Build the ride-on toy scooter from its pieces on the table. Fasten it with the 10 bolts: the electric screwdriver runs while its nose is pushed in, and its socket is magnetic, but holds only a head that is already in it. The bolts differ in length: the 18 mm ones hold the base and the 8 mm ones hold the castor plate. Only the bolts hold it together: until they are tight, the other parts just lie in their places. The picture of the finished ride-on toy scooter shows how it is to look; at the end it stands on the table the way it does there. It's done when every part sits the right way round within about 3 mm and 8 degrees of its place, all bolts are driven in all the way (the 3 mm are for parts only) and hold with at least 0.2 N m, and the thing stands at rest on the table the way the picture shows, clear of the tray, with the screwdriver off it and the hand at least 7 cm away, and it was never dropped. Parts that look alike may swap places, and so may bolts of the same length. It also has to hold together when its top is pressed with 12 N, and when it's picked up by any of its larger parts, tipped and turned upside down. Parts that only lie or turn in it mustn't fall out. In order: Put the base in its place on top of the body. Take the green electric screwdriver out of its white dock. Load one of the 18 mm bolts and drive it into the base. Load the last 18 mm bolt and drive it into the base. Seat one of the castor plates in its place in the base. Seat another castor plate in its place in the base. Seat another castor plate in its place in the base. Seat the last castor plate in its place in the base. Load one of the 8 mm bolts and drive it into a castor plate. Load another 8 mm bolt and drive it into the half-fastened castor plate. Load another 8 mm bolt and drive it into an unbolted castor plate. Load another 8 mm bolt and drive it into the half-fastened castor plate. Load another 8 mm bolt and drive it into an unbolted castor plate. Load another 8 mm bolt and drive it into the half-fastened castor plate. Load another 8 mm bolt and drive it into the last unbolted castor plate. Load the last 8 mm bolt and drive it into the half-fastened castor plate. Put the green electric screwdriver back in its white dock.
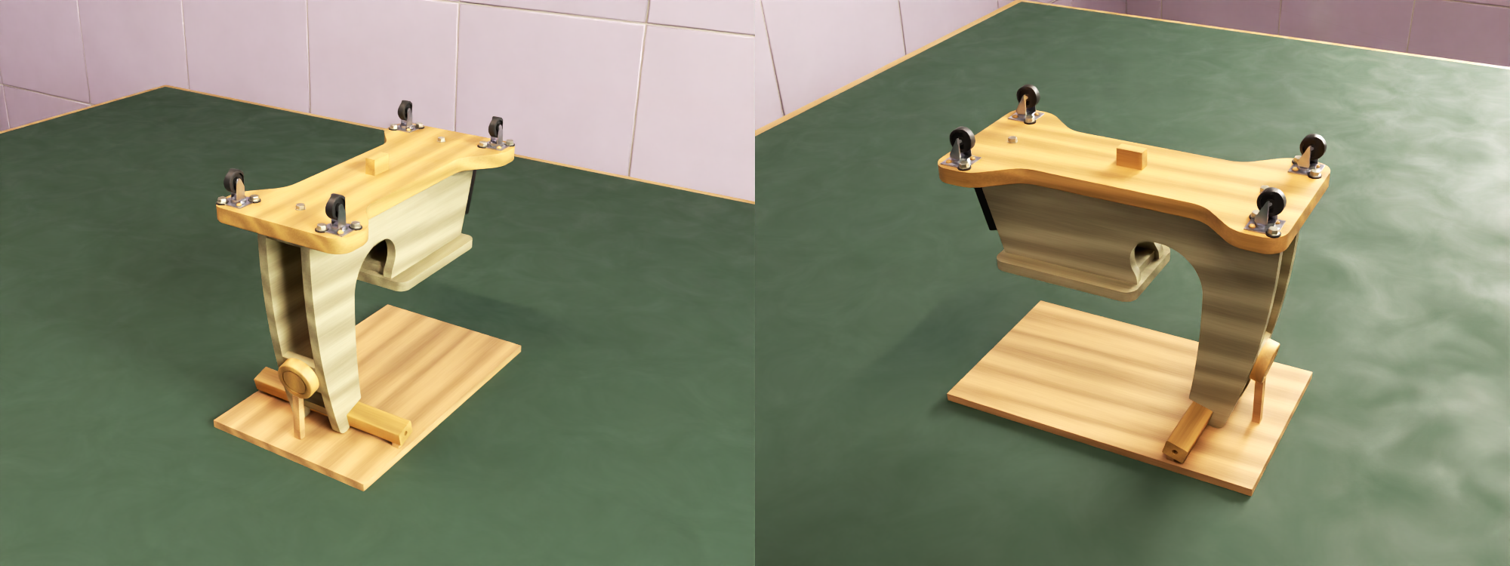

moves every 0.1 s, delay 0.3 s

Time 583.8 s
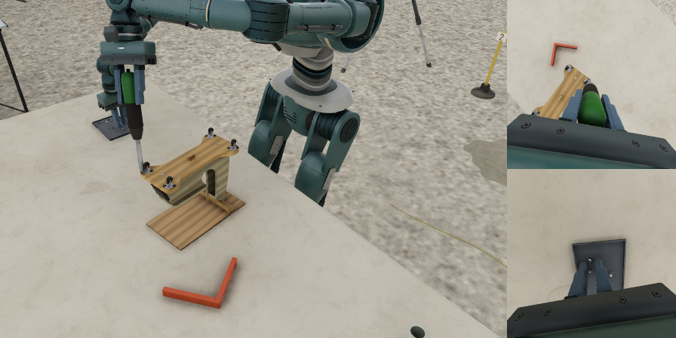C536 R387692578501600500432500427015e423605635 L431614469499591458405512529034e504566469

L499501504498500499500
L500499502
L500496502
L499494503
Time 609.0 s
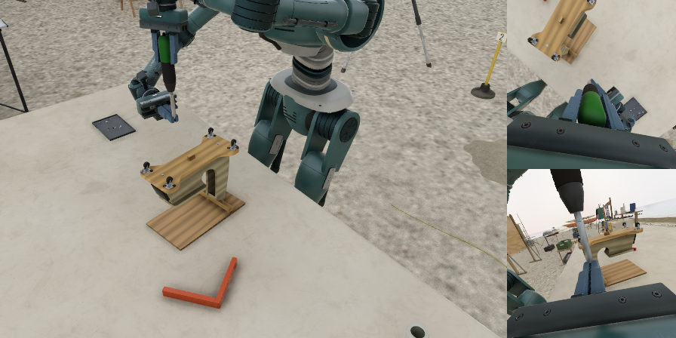C536 R445652520561500421421500439002e437631631 L443611520496599486405500531034e501562475

hold
hold
hold
hold
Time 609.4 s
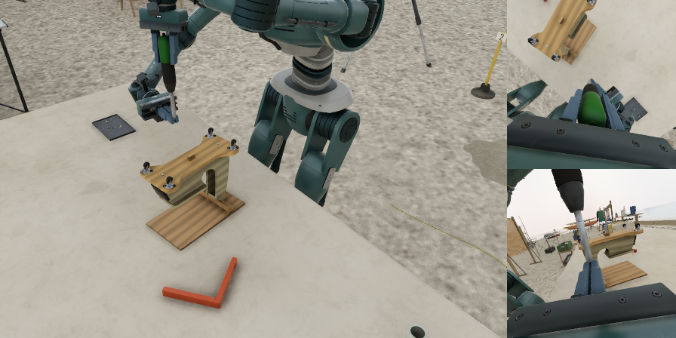C536 R445653519561499421421500439002e437632630 L443612520496599486405500531034e501562475

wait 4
R500500500500500500514
R500500500500500500513
hold
hold
R499501501
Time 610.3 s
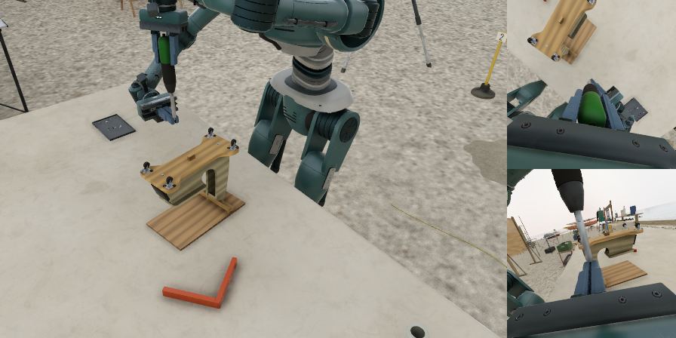C536 R445653519561500421421500439007e438632630 L443612520495599486405500531034e501563475

R497502503
R496503505
R495503506
R496502506
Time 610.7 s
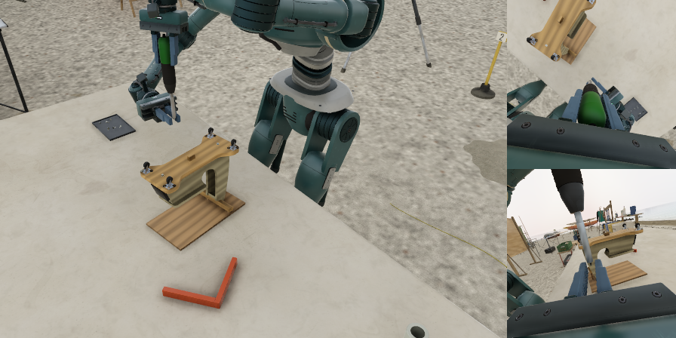C536 R445653520561499421421500439015e438632630 L443612520495599486405500531034e501563475

hold
hold
hold
hold
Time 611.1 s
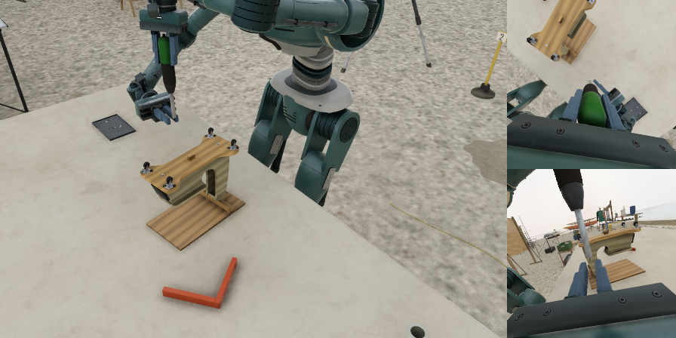C536 R443655522561500421421500439015e438631631 L443612520495599486405500531034e501563475

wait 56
R499501501 L500498500
R497502505 L500494498
R493504510503500498500 L500490493
R486507516514500493500 L499491479
R480509519526502487503 L499494464
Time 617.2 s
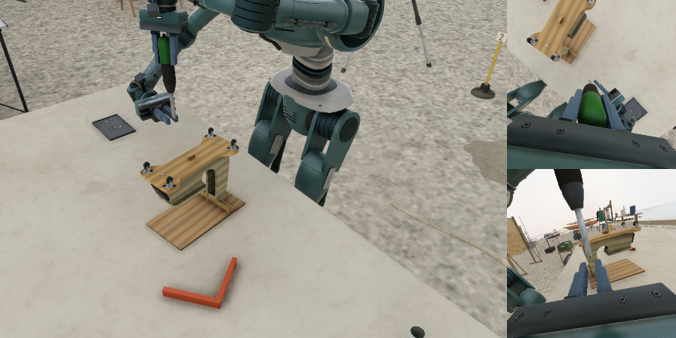C536 R443655522561500421421500439015e438631631 L443612520495599486405500531034e501563475

R476511519534504483500 L499495454
R475513519537506481500 L500494451
R473514518539509481495 L499493450
R473515517539512481494e484472503 L498492451
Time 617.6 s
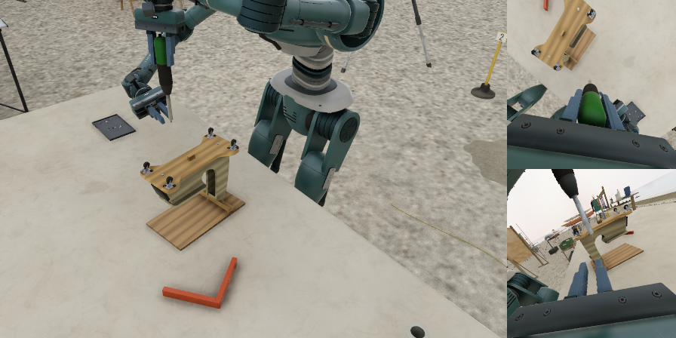C536 R437658529560511421422527444018e435626635 L442609509495599486405500531034e504562471

R473515517538515482500 L497490450
R473515519537517483500 L497489450
R473515520537520484500 L497489450
R473515520536522485500 L496491452
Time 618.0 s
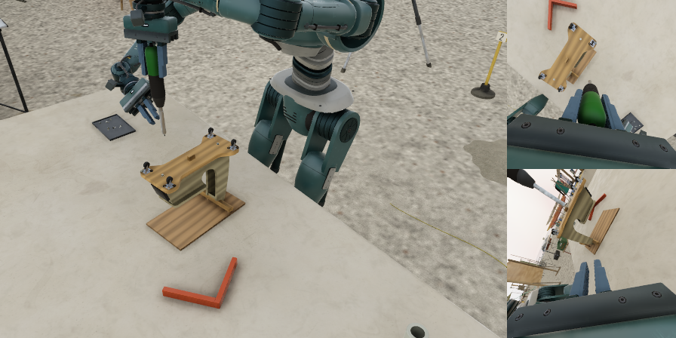C536 R425664537556537426431571483012e428615638 L441607488495599486405500531034e511563463

R471514520534524486500 L497494456
R470513520533526487503 L499497463
R471513519533528489500 L500503477
R471513518532530490496 L501507490
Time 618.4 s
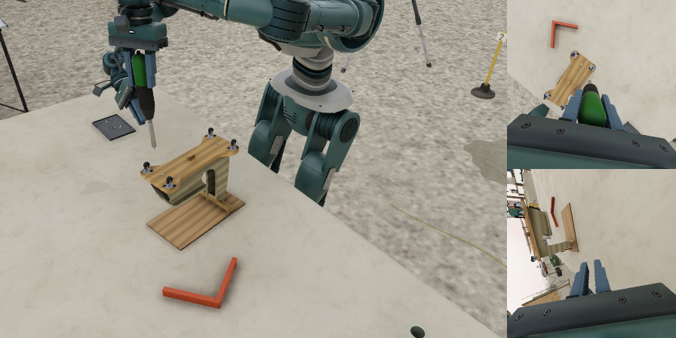C536 R414670545547561436454579541012e424606638 L439603466495599486405500531034e515562460

R471513518530532492500 L501505498
R471513519528534494500
R472512520527536496500 L500499501
R472512520526537498500e494488488
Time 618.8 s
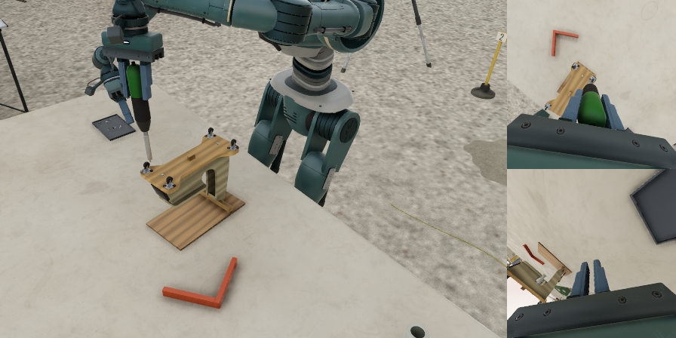C536 R401676553536580452494553584008e421600635 L439605458495599486405500531034e516563459

R471512521524537500500
R471511522522538501500
R472511523520540503500
R473513521519540506500
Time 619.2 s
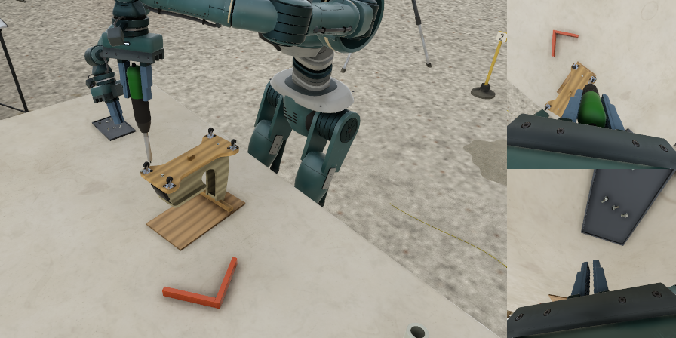C536 R387682563518595474550514585008e418594629 L439605458495599486405500531034e516564459

R478516516516536507500
R485517512512530507500
R492516507507518504500
R497513503
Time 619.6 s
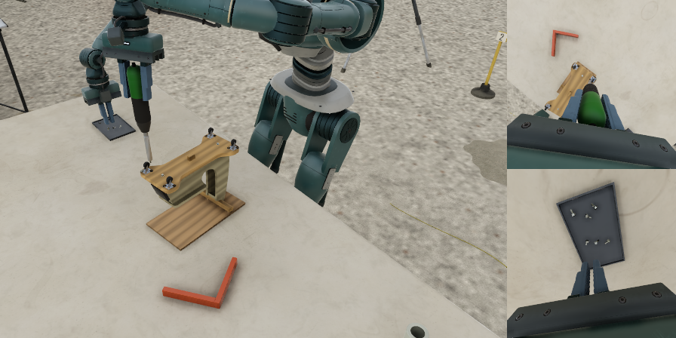C536 R376688572503600494588500547008e417594623 L439605458495599486405500531034e516564459

R500507500500501501500
hold
R500500500500500500500
R500500501
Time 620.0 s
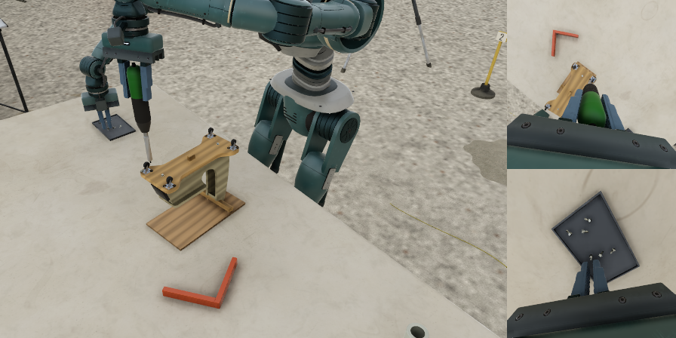C536 R374693575500600500595500532008e417596620 L439605458495599486405500531034e516564459

hold
hold
hold
hold
hold
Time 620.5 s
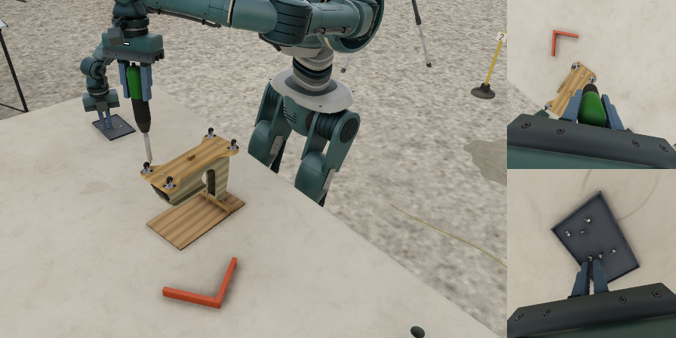C536 R374693575499600500595501532008e417596620 L439605458495599486405500531034e516564459

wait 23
L500501500
L500503501
L499504501
L499504500
L500504500
L500503500
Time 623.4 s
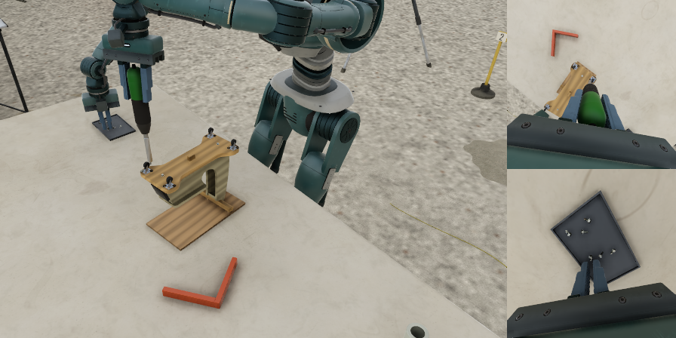C536 R374693575499600500595501532008e417596620 L439606458495599486405500531034e516564459

L500503500
L500504500
L501505500
L500504500
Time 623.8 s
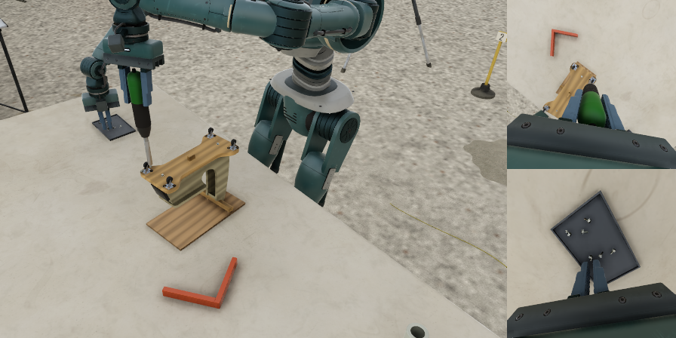C536 R374693575499600500595501532008e417596620 L438608458495599486405500531034e516565459

L500504500
L500504501
L501504500
L501502500
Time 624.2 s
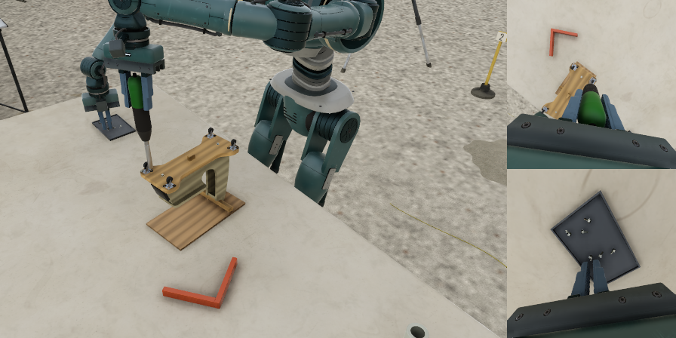C536 R374693575499600500595501532008e417596620 L438611458495599486405500531034e516566458

L500499500
hold
hold
hold
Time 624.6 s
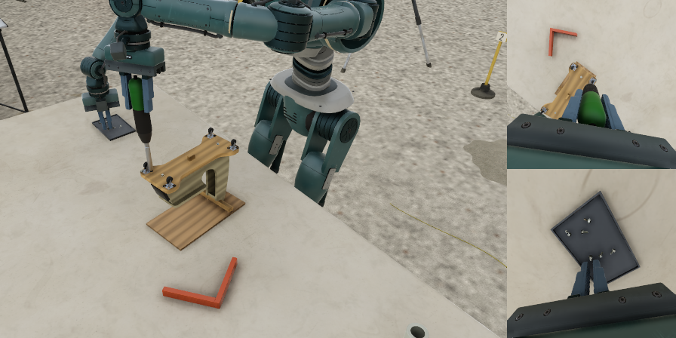C536 R374693575499600500595501532008e417596620 L438612458495599486405499531034e516567458

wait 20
L500503500
L500506500
L500508500
hold
hold
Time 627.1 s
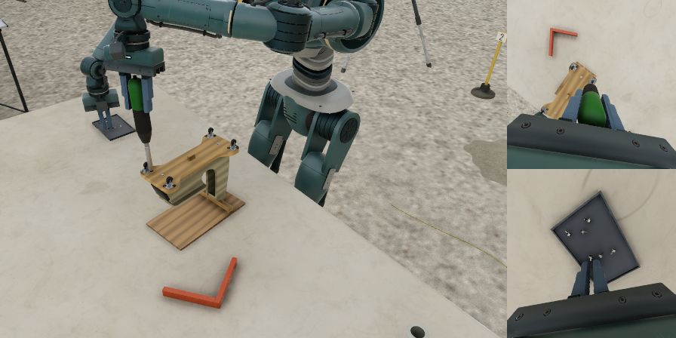C536 R374693575499600500595501532008e417596620 L438612458495599486405500531034e516567458

L500505500
L500506500
hold
hold
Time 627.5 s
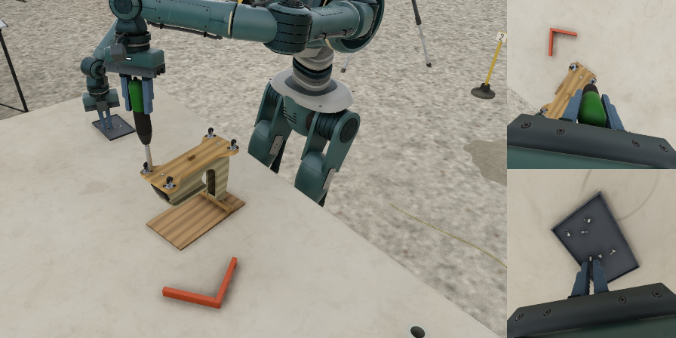C536 R374693575499600500595501532008e417596620 L438613458495599486405500531034e516568458

hold
L500506499
hold
L500506500
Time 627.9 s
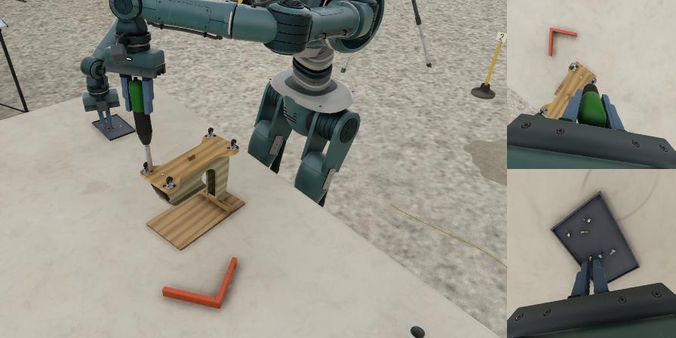C536 R374693575499600500595501532008e417596620 L438613458495599485405500531034e516568458

L500506500
hold
L500506499
hold
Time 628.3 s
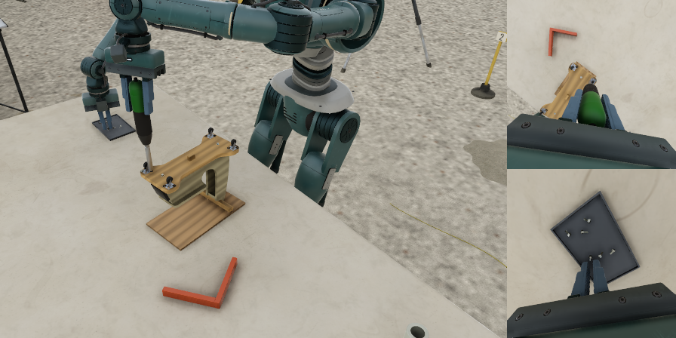C536 R374693575499600500595501532008e417596620 L438613458495599485405500531034e516568458

L500507499
hold
hold
hold
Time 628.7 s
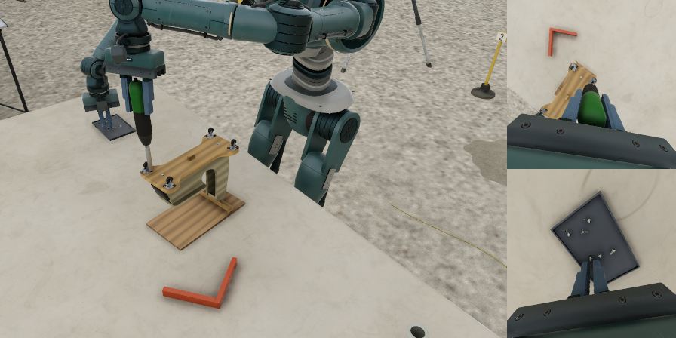C536 R374693575499600500595501532008e417596620 L438613458495599486405500531034e516568458

hold
hold
hold
hold
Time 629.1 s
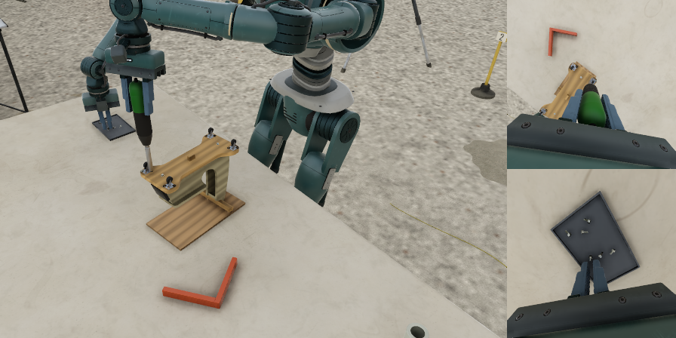C536 R374693575499600500595501532008e417596620 L438613458495599486405500531034e516568458

L500506500
hold
hold
hold
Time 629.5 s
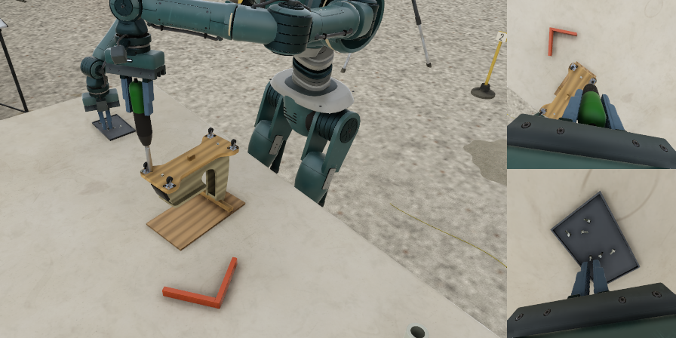C536 R374693575499600500595501532008e417596620 L438614458495599486405499530034e516568458

hold
Le500509498
hold
hold
